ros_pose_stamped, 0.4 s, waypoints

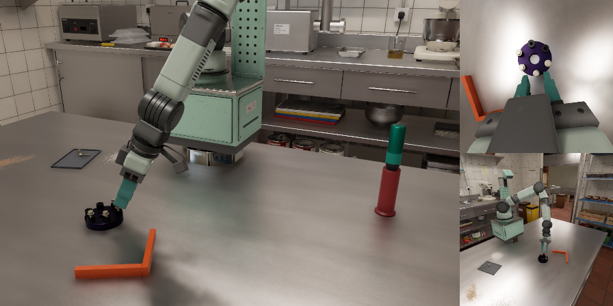R 455 14 60, 18 -38 -91, -92 -40 -1, 30. Camera 1083 569 480, -84 -40 -36, -42 91 0
pose: {position: {x: 0.4546, y: 0.0139, z: 0.0601}, orientation: {x: 0.817, y: -0.534, z: 0.186, w: 0.113}}
gripper: {position: 0.0304}

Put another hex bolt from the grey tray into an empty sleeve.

pose: {position: {x: 0.4369, y: -0.0145, z: 0.0857}, orientation: {x: 0.831, y: -0.545, z: 0.096, w: 0.058}}
gripper: {position: 0.0224}
